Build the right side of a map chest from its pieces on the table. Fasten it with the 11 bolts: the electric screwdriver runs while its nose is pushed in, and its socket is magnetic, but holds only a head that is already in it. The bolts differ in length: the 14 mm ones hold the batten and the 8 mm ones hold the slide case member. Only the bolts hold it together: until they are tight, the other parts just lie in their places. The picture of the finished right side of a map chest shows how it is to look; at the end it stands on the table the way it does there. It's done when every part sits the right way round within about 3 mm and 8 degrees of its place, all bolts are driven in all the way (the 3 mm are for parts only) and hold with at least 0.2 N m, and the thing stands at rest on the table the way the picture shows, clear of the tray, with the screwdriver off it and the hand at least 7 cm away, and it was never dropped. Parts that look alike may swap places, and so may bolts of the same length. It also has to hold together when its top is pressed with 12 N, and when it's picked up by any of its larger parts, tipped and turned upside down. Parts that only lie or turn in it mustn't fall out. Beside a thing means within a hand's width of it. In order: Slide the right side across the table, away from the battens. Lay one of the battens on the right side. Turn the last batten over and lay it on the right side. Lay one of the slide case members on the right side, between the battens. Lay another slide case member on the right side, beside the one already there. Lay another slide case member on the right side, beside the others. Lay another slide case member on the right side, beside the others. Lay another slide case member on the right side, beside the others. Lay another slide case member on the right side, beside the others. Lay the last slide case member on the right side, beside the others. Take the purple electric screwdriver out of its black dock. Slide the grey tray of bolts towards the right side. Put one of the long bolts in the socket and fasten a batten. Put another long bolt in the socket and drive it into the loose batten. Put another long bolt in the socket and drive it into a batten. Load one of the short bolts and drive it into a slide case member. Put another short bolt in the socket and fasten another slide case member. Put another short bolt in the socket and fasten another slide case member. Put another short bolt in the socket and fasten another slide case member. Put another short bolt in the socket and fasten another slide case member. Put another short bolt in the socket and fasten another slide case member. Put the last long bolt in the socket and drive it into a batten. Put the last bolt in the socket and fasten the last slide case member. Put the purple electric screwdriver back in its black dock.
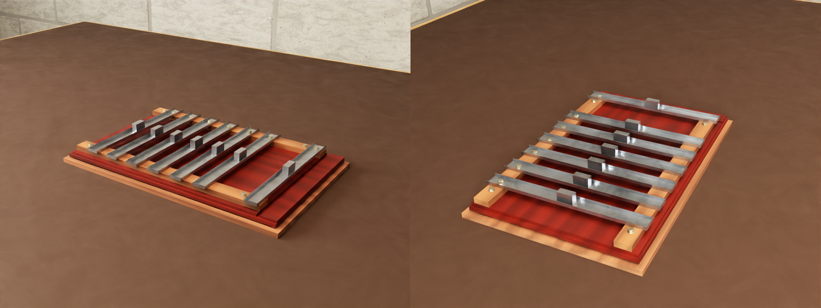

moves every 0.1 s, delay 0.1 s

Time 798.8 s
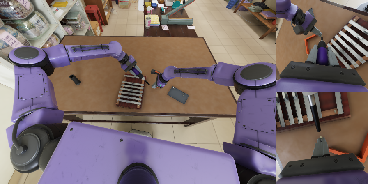C562 R531662351463593509522499598002e592560294 L502630358561578486424553463031e406561315

hold
hold
hold
hold
hold
hold
hold
hold
R500500500
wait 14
R498498499
R496496499
